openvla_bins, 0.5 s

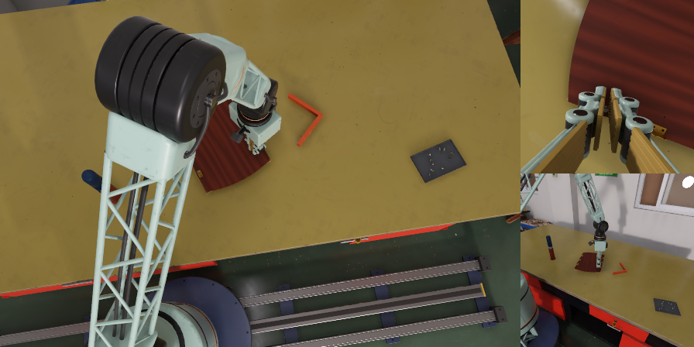R -15 -84 1268, -1 31 95, -67 -71 22, 6. Base. Camera 1235, -1 -30 -95

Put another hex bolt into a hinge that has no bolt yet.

129 128 130 128 128 128 0 128 128 128
